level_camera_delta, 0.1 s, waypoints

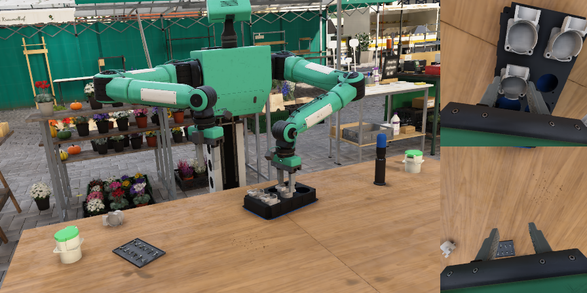R -64 359 1103, 0 100 0, 75 0 -66, 53. L 204 518 1262, 0 100 0, -55 0 84, 46. Base. Camera 600, -2 27 96, 100 7 0

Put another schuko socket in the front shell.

R501500500 L500514500500500500490 B500499500
